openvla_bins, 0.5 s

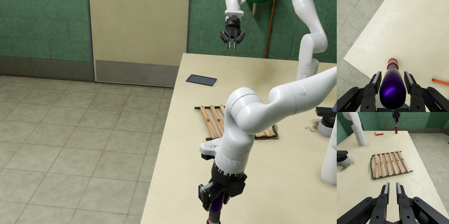R 308 -325 1929, -11 88 -46, -99 -8 9, 15. L 127 231 1039, -14 76 64, 86 -22 45, 50. Camera 884, 3 -88 -48

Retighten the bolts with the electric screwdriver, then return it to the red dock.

128 128 128 128 128 128 45 127 126 128 127 129 127 31
